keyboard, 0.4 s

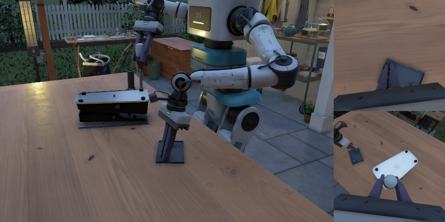R -124 257 1221, -29 86 -42, -82 0 58, 37. L -7 503 824, -21 97 -11, -46 0 89, 5. Base. Camera 1282, 0 38 92, 100 0 0

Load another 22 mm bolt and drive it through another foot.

R> d1 f2 x37 L> d4 f3 i5 l10 z2
